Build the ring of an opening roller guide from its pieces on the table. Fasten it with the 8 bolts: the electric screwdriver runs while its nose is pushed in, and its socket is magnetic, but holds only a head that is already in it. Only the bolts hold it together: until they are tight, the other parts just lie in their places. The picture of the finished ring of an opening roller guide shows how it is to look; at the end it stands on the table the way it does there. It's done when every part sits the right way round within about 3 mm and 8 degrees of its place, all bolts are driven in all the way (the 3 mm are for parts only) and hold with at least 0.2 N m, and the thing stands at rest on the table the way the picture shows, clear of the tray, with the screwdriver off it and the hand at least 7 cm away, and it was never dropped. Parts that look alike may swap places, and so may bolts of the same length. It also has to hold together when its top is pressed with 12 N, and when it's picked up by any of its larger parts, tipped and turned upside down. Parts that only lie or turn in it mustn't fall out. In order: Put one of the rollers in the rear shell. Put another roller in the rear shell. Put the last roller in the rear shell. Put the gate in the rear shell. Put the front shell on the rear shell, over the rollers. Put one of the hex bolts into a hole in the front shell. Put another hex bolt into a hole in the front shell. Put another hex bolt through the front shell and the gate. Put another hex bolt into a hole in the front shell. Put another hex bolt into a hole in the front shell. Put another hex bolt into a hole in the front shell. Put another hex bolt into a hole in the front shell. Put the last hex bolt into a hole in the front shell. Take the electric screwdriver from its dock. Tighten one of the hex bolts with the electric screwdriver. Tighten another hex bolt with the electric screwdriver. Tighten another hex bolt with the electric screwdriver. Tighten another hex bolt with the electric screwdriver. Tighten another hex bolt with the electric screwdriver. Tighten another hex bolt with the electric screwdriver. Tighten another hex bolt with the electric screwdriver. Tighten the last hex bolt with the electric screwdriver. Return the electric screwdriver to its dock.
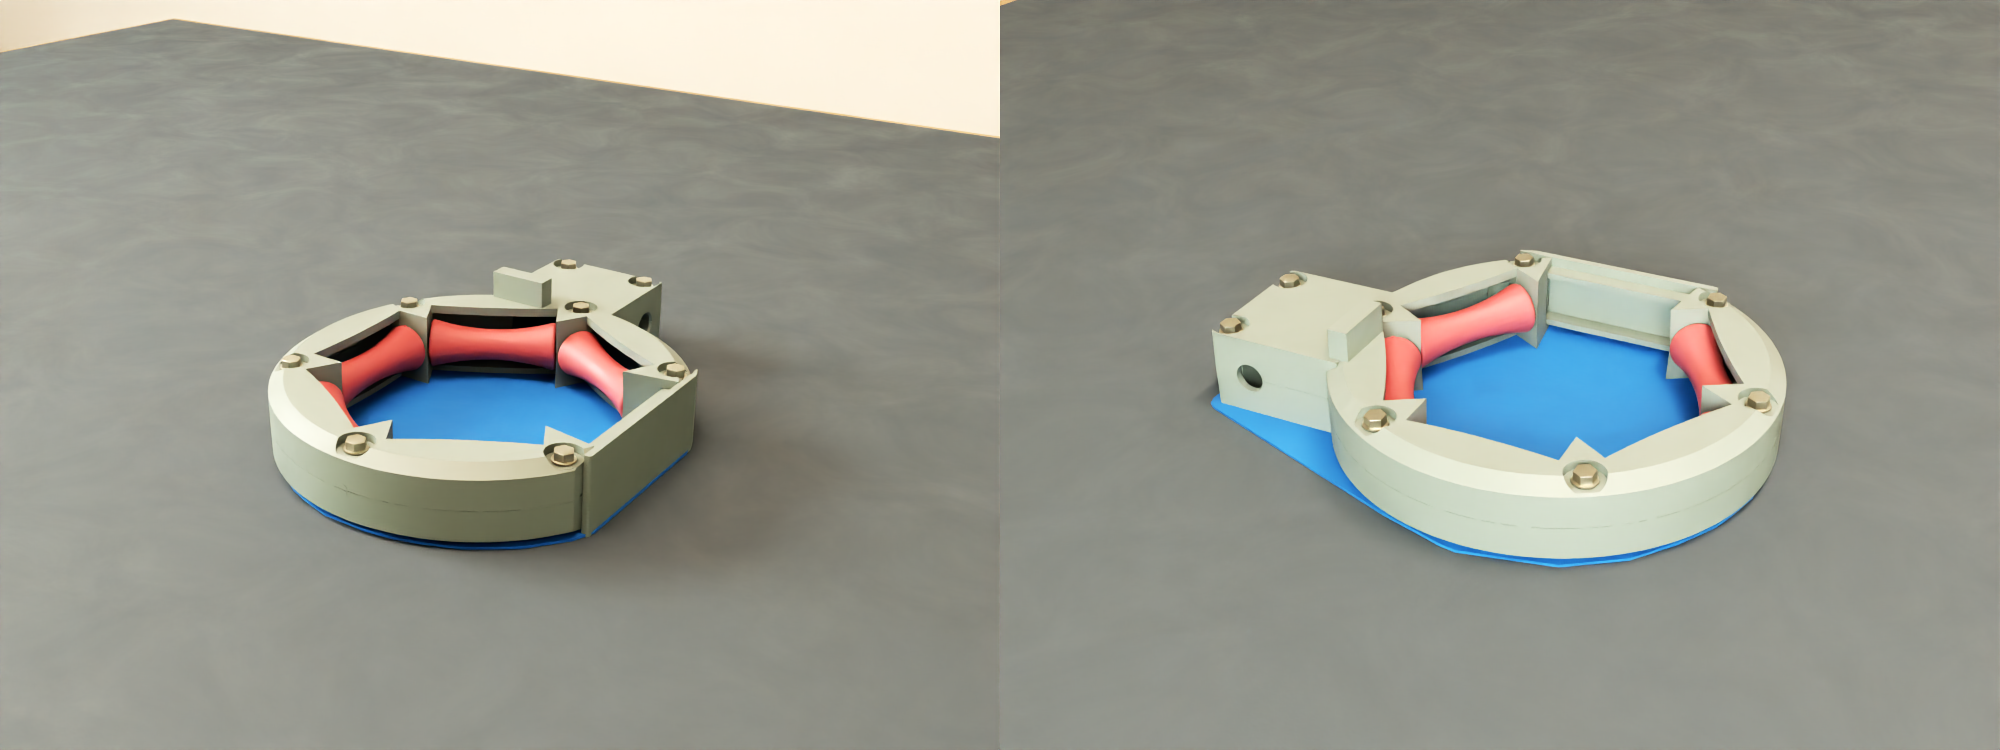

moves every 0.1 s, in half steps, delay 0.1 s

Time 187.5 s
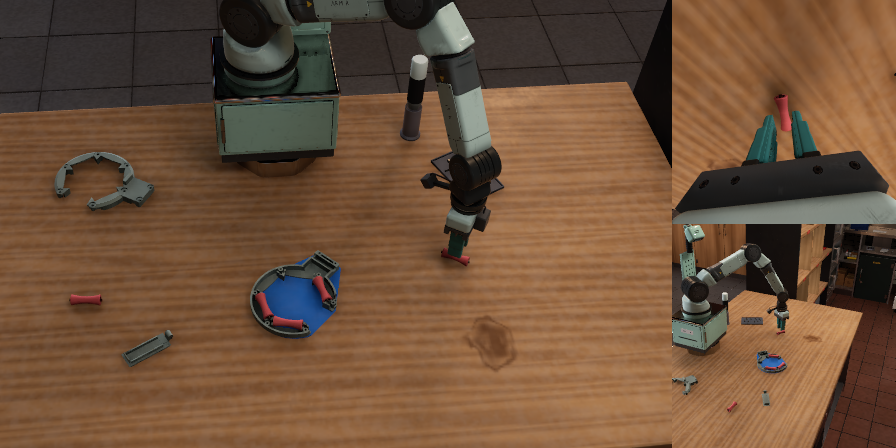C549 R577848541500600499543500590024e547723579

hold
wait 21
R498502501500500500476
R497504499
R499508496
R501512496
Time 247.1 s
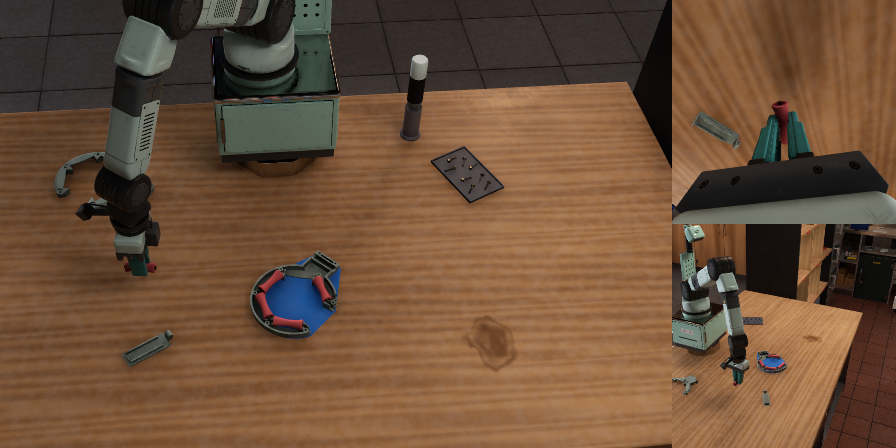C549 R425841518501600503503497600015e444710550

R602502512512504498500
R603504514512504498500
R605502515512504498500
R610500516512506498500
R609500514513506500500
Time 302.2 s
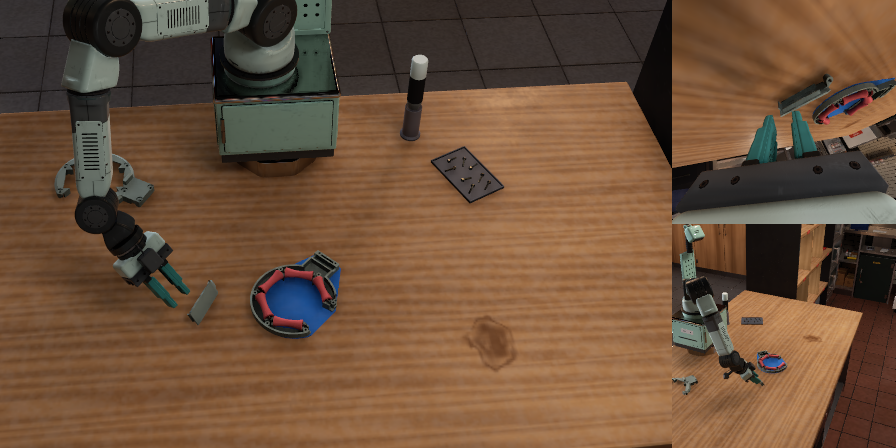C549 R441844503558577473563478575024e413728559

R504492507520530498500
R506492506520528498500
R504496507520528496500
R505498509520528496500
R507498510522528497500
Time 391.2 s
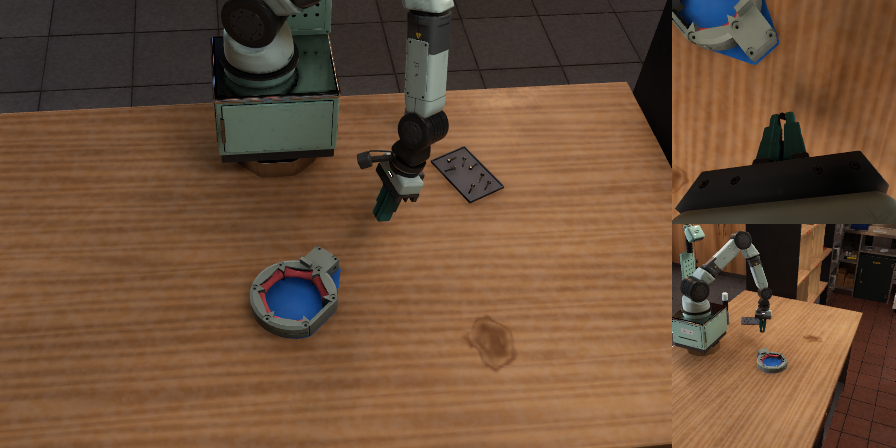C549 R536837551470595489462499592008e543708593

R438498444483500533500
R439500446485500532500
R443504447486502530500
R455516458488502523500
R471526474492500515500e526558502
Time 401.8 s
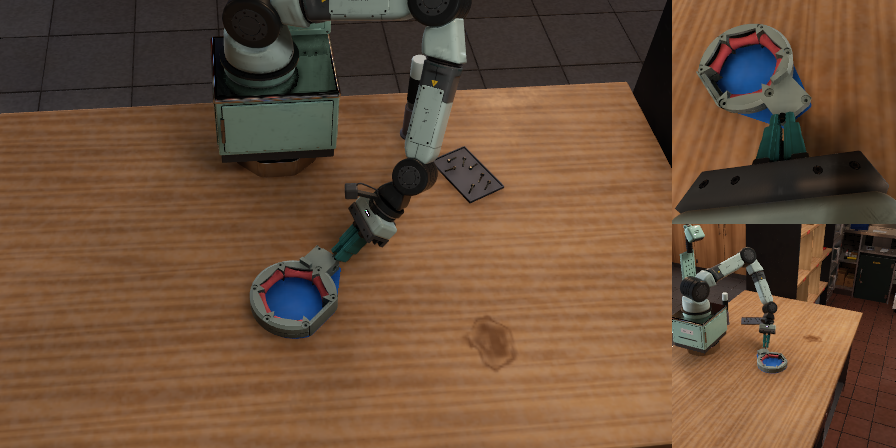C549 R516848535441577476463501593008e558735595

hold
hold
R502498499
R503492501
R506482505
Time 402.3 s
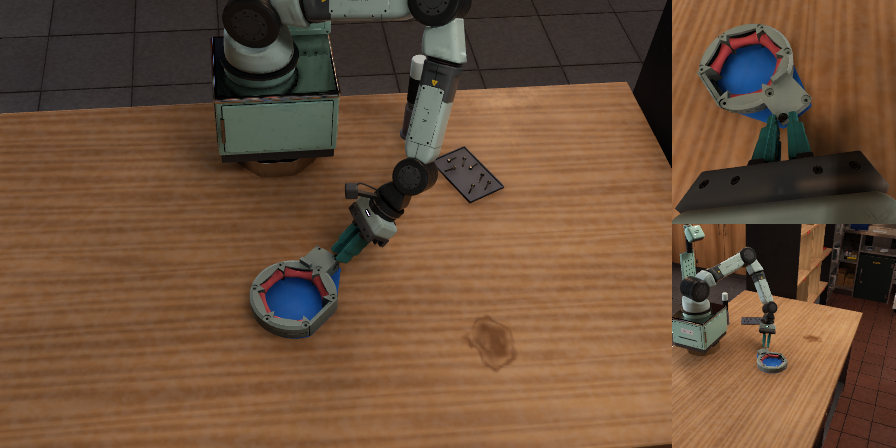C549 R516847535441577476463501593015e558735595

R512470511503498497500
R519462521505498490500
R534464535509496482500
R545474551516494476500
R551486561519494473500
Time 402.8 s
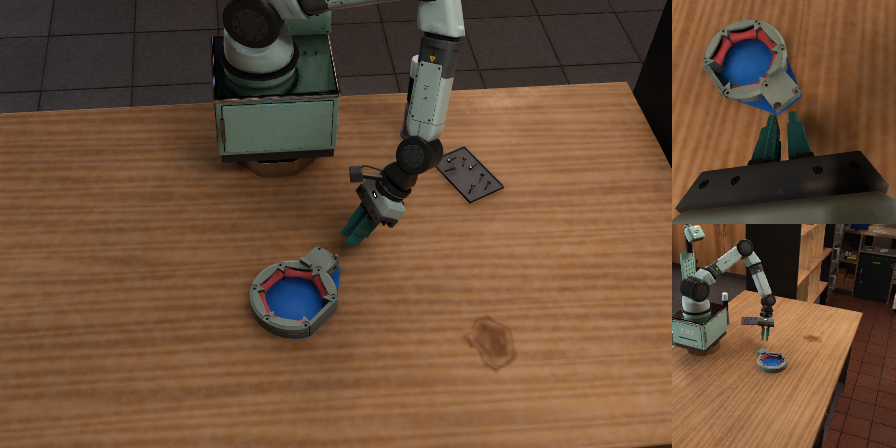C549 R523839541449584479461499592015e554723597

R554496565518494471500e461440489
R558498570519494469500
R558500570519494469500
R556500572519494469500
R557500574521494468500
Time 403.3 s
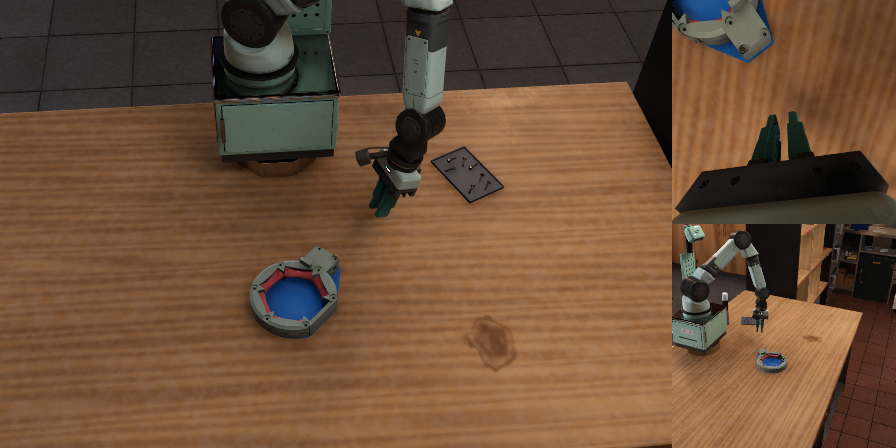C549 R538838559476597492454496589015e542707594

R556498572521494468500
R556498572521494466500
R556500572519494467500
R554500571519494469500
R554502571521492468500
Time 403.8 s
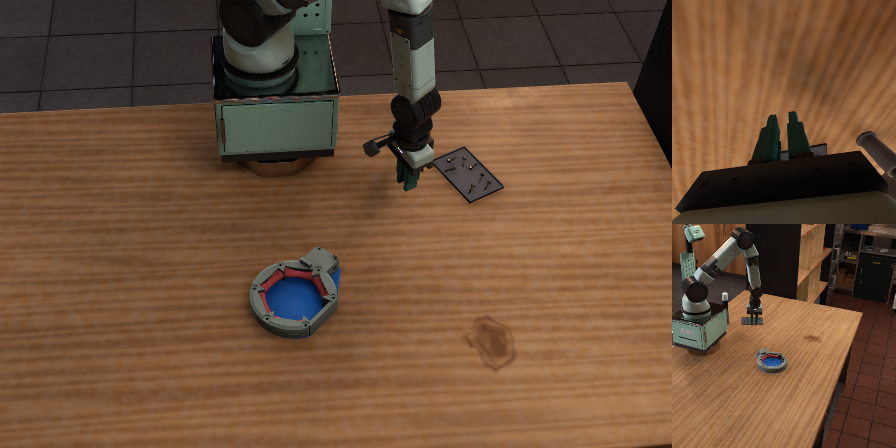C549 R553838579505599509448495585015e530701581

R558502572521492468500
R559502574519494469500
R562502575521494466500
R560504571521494466500
R557506566519494469500
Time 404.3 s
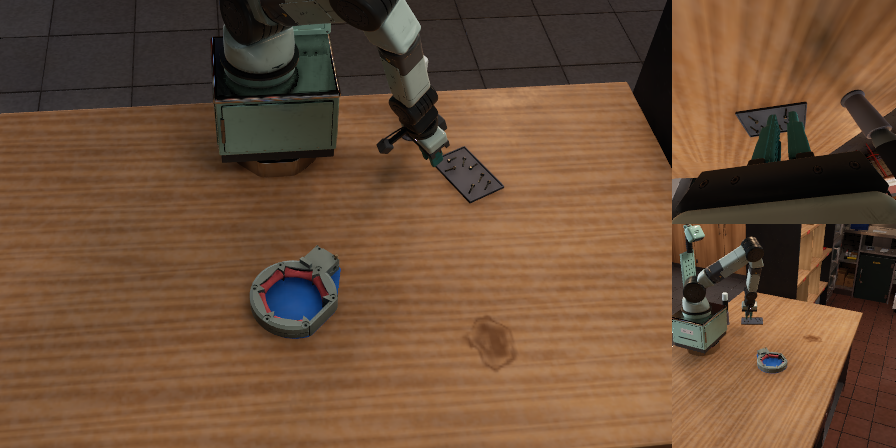C549 R569838598532591528441497580015e522710562

R552514565519494469500e483612421
R546524559520494471500
R533536544516496476500
R519544527510498484500
R509542514506498492500
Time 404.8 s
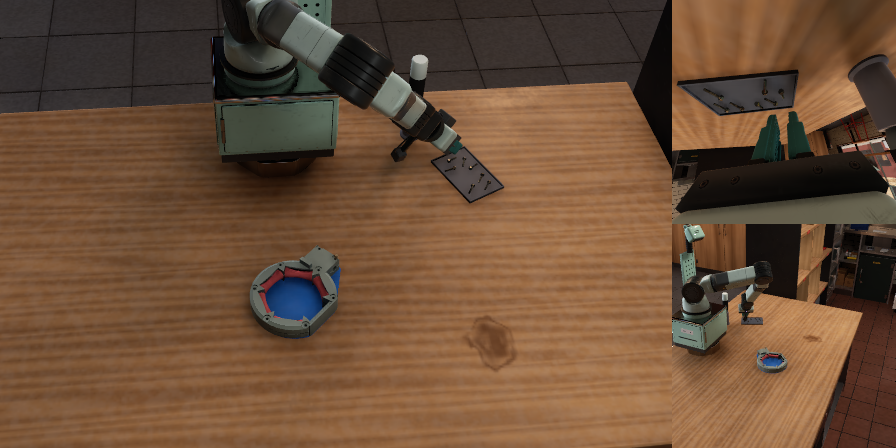C549 R581844613551575542436500577015e519737544

R502532506
R500520500
R500512500
hold
hold
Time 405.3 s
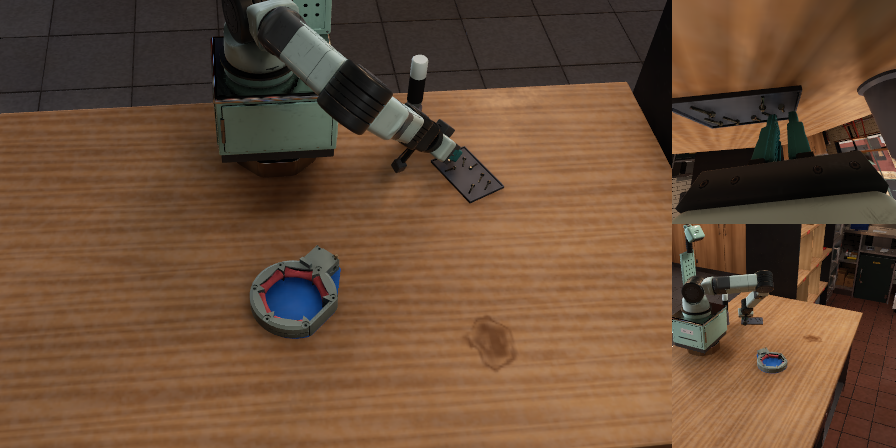C549 R582851614552573544436500576015e519749541

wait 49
R500504500
R500508500500502500500
R499510498
R499510498
R500510500
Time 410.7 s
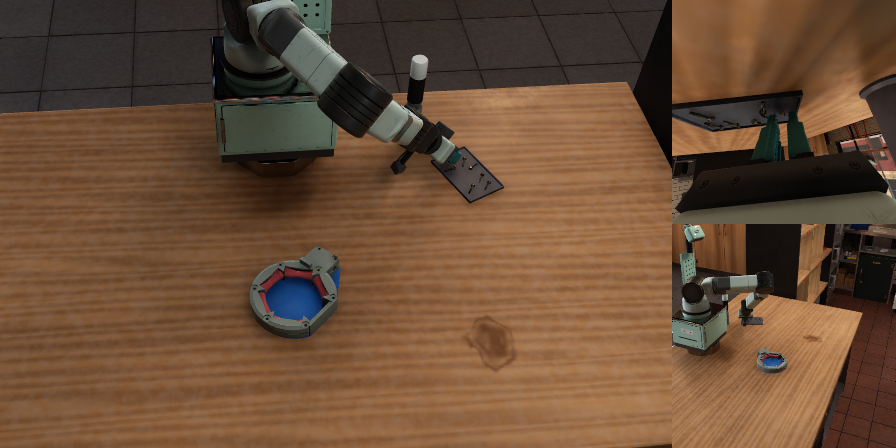C549 R582852614553573544436500577015e519751541

R501508502
R500506500
R498506501
R500500500
hold
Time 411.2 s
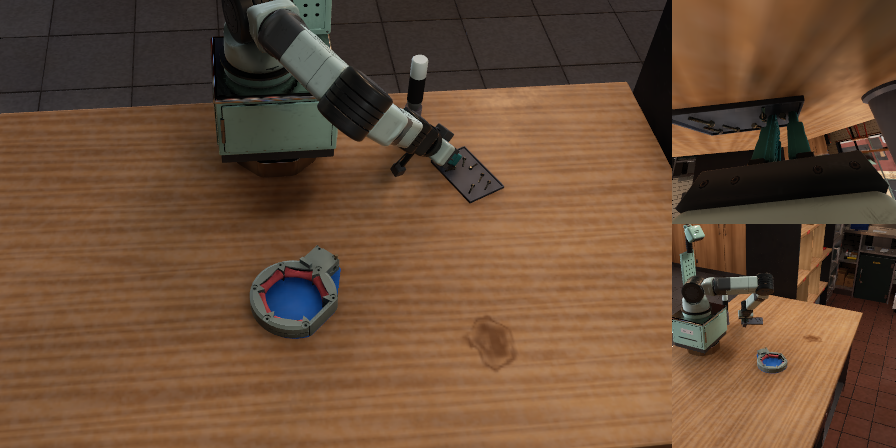C549 R582854614553573544436500577015e519752541

hold
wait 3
R498500501500500500485
hold
hold
hold
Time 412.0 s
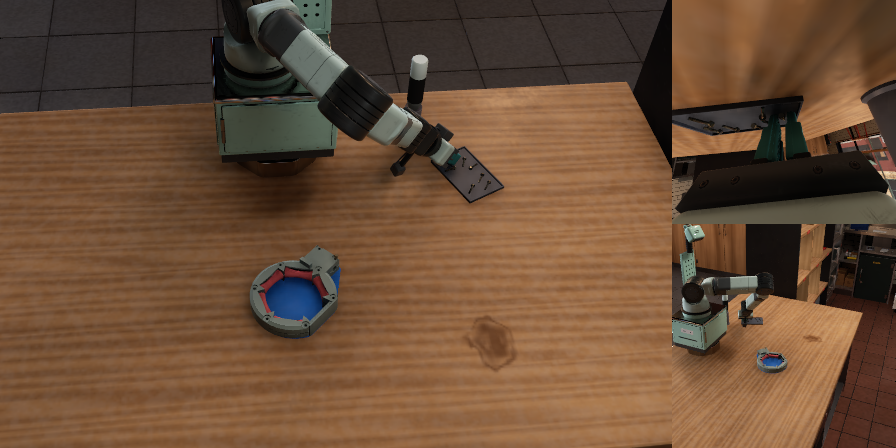C549 R582853614553573544436500577009e520752541

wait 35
R499496498
R499488496
R498474488497500503500
R497462476492498509500
R490458461486496515500
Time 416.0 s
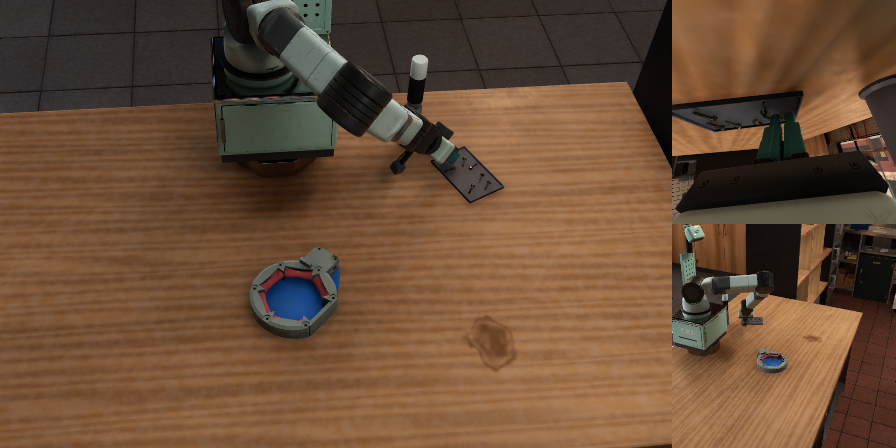C549 R581851613552574543436500577008e519748541

R481456445479496521500
R471462434476496524500
R461472430475496527500
R450480430475496527500
R442486430475496527500
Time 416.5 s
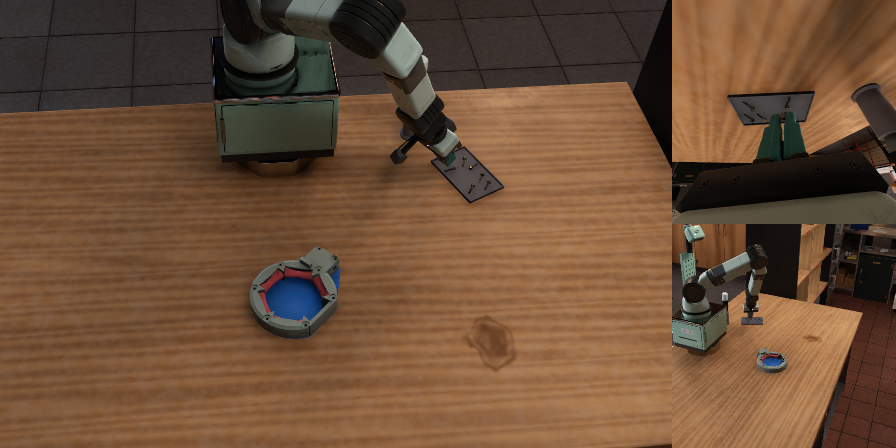C549 R575841598535589529433501575008e523716557

R437492428473496527500
R438496429475496527500
R436498432475496527500
R432500431473496527500
R430500432473496527500
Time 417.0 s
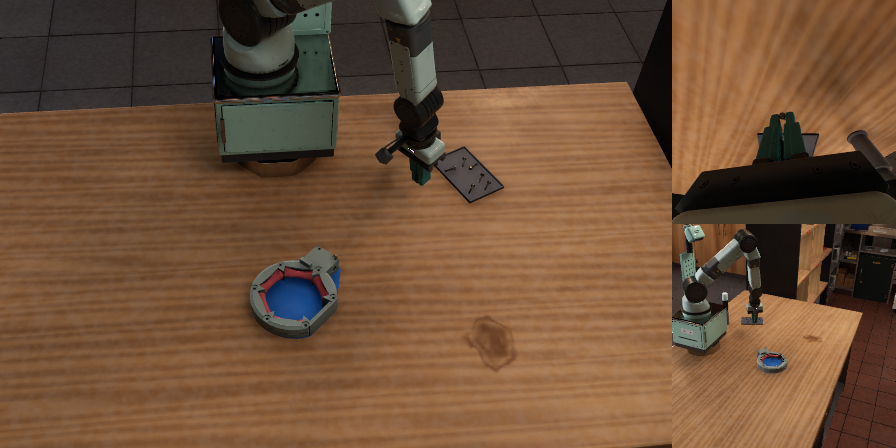C549 R558838579511599509430502572008e529702577

R430500430473496527500
R430500432473496527500
R430498432473496527500
R428498433475496527500
R427498435475496527500
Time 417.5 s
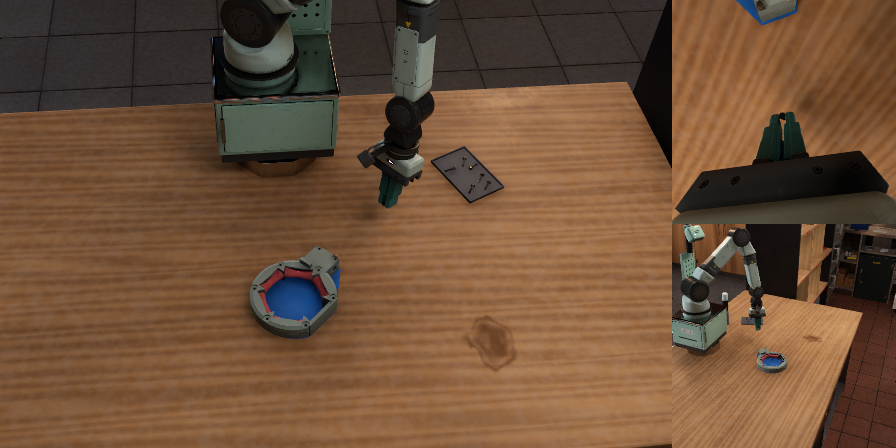C549 R539838561487598485428501569008e539703594

R424498438473496527500
R426496446473496527500
R426498452475496527500
R427504460476496524500
R435514472479496521500
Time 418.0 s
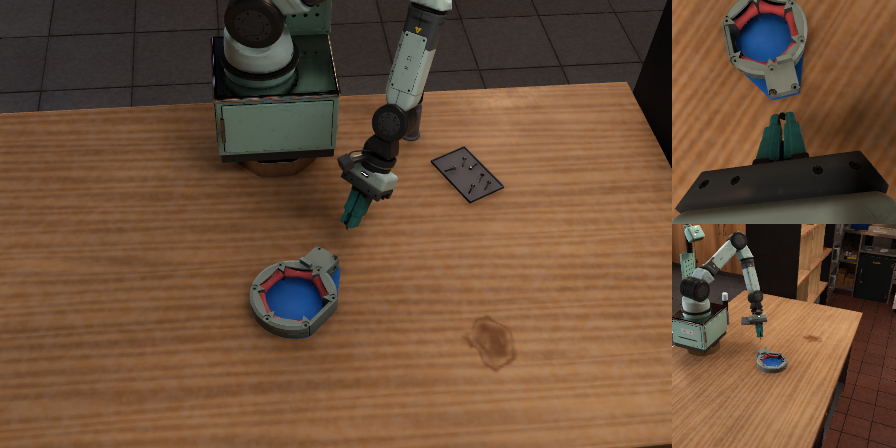C549 R519837546465586463426498567008e552716606

R451524484486496515500
R468528493492498509500
R485528499
R496522499
R500514500
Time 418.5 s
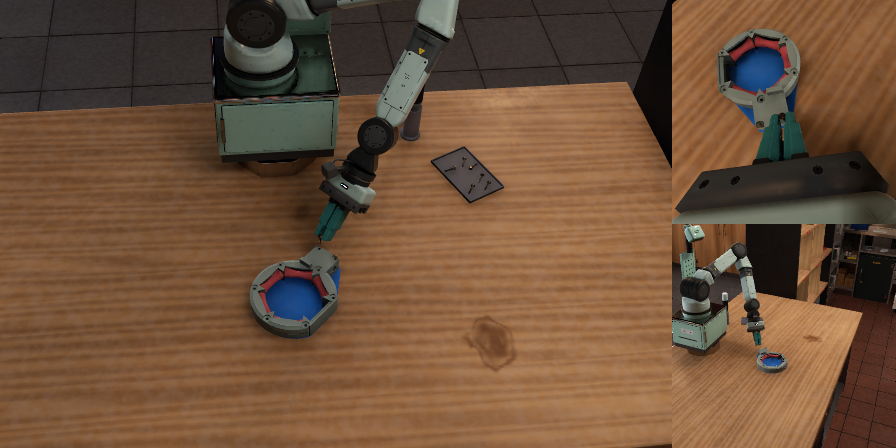C549 R508843542456577453424497565008e560733612

hold
R500502500
hold
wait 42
R500502500
R500504500
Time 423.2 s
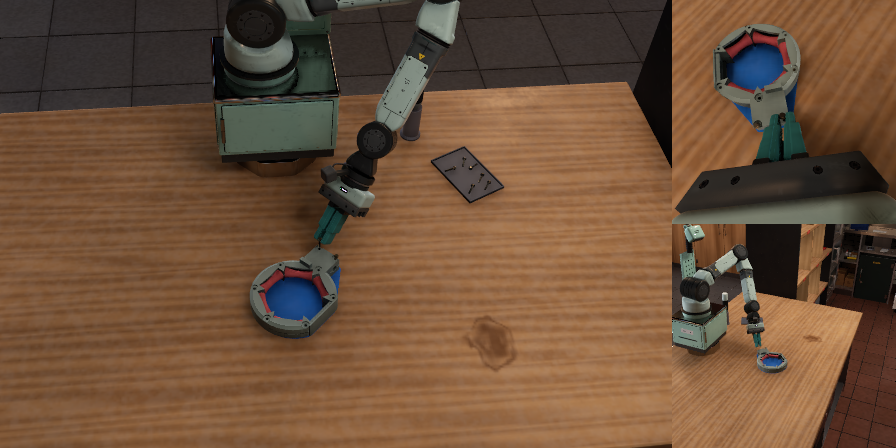C549 R508844542457577453424497565008e561735611

R500506500
R500506500
R500506500
R500506500
R500506500
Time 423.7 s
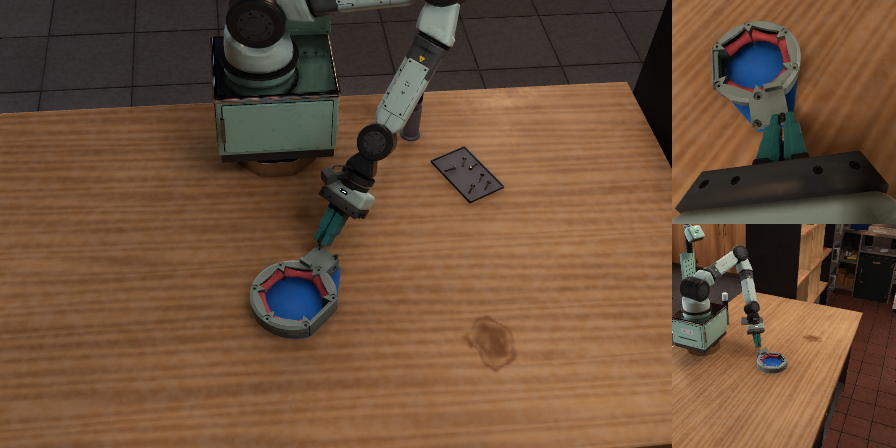C549 R508846542457577453424497565008e561736611

R500508500
R500508500
R500508500
R500508500
hold
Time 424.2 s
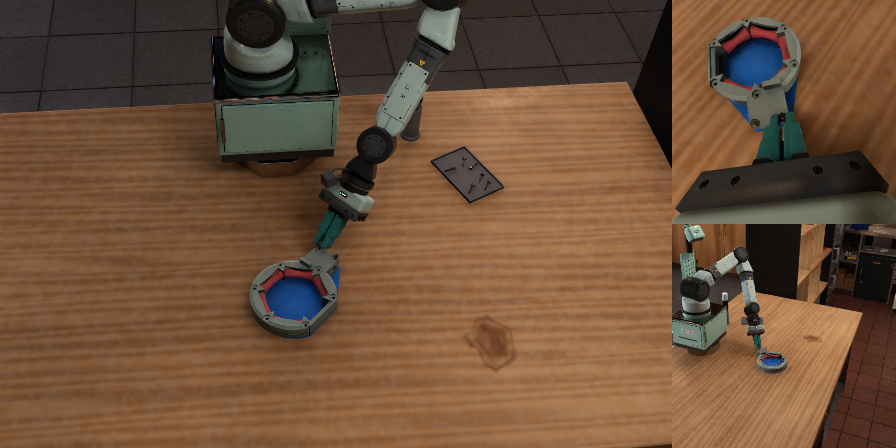C549 R508848541456577453425497566008e562738611

hold
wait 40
R500500500500500500514
R500500500500500500507
hold
hold
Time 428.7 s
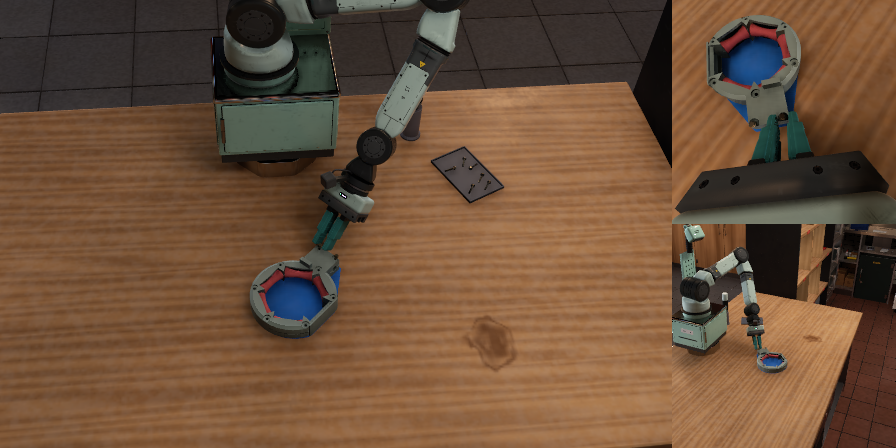C549 R508848541457577453424497565015e562739610

hold
R501494502
R503488501
R509478503501500497500
R519466507505500496503
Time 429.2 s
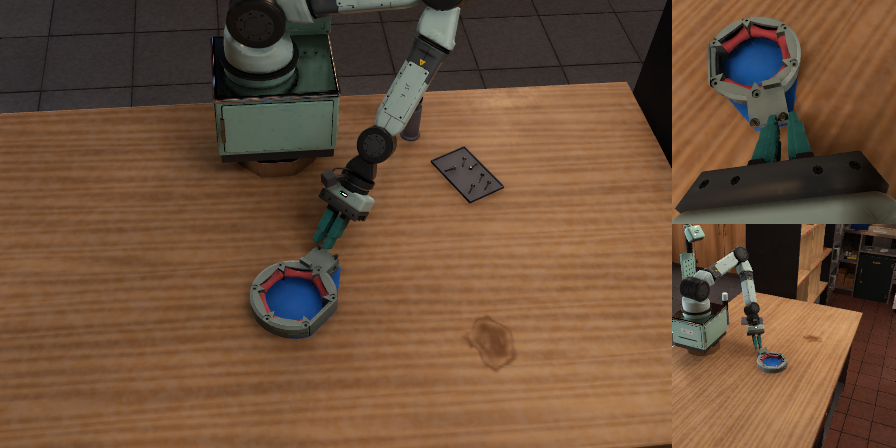C549 R508847542457577453424497565015e562738611

R533462513510500493500
R548466518516500484500
R560478529523502480496
R569488539526502477500e444416450
R573496546526500477500
